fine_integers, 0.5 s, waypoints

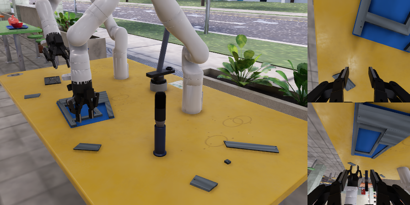R 518 -83 220, 5 64 -77, -100 -3 -9, 54. L 557 230 83, 3 3 -100, -99 -16 -3, 47. Camera 914 1144 536, -56 -73 -39, -79 61 0
51802,-8257,21987,-18517,17438,5769,5425,55659,23017,8271,-23666,20102,-36,4719

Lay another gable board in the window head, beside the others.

50732,-2719,21755,-23562,10296,3826,5426,60958,30341,6812,-28306,12564,-289,4718
